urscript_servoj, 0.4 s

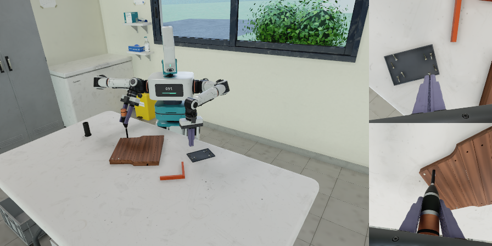R joints 115 49 -93 126 -99 102 -77, 456 -246 162, 47 -27 -84, 50 86 0, 36. L joints 108 29 -109 69 -70 86 61, 569 202 77, 0 -3 -100, 41 -91 3, 2. Torso joints 198. Base. Camera 1914 384 875, -89 -14 -44, -14 99 -4
servoj([2.0118, 0.8585, -1.6293, 2.1917, -1.7325, 1.7725, -1.3523]) # right
rq_move(183) # right
servoj([1.8924, 0.5066, -1.9007, 1.2093, -1.2301, 1.4959, 1.0696]) # left
rq_move(251) # left
set_torso([0.198])
set_base([0.000, 0.000, 0.0000])

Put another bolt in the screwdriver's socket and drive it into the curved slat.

servoj([2.0038, 0.8569, -1.6361, 2.1938, -1.7405, 1.7693, -1.3490]) # right
rq_move(255) # right
servoj([1.8404, 0.5165, -1.8051, 1.2456, -1.1892, 1.4405, 0.7879]) # left
rq_move(255) # left
set_base([0.000, 0.000, -0.0002])
